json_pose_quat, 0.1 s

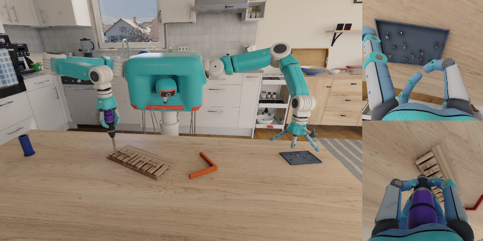R 401 -184 185, -2 0 -100, 17 98 -1, 29, tips 0 -20 123, 20 0 122, 0 22 122, -22 0 122. L 290 642 49, 0 0 -100, 90 -43 0, 9, tips 0 11 111, 96 0 109, 0 -11 111, -95 0 110. Base. Camera 1140 234 535, -91 -12 -40, -13 99 -2
{"right": {"position": [0.401, -0.184, 0.185], "rotation": [0.008, -0.087, -0.996, 0.002], "gripper": 0.029, "thumb": [0.000, -0.020, 0.123], "index": [0.020, 0.000, 0.122], "middle": [0.000, 0.022, 0.122], "ring": [-0.022, 0.000, 0.122]}, "left": {"position": [0.290, 0.642, 0.049], "rotation": [0.000, -0.845, -0.535, 0.000], "gripper": 0.009, "thumb": [0.000, 0.011, 0.111], "index": [0.096, 0.000, 0.109], "middle": [0.000, -0.011, 0.111], "ring": [-0.095, 0.000, 0.110]}, "base": [0.000, 0.000, 0.000]}

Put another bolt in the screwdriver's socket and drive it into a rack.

{"right": {"position": [0.401, -0.183, 0.188], "gripper": 0.014, "thumb": [-0.002, 0.002, 0.111], "index": [-0.002, -0.001, 0.110], "middle": [-0.009, -0.010, 0.102], "ring": [0.011, -0.001, 0.101]}, "left": {"position": [0.290, 0.643, 0.048], "rotation": [0.000, -0.845, -0.535, -0.001], "index": [0.096, 0.000, 0.108], "middle": [0.000, -0.012, 0.111], "ring": [-0.097, 0.000, 0.108]}, "base": [0.000, 0.000, -0.001]}
